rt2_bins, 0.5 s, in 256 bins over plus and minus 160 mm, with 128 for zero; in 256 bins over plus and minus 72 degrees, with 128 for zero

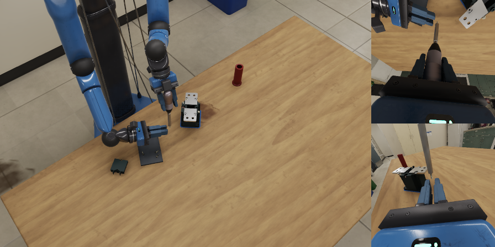R 507 -98 96, 42 90 -12, 91 -42 3, 11. L 525 -76 265, 45 -12 -89, 26 96 0, 39. Base. Camera 1242 -577 1359, -45 37 -81, 64 77 -1

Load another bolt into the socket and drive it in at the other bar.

0 127 119 125 93 96 152 224 131 188 137 128 128 128 252 128 128 128
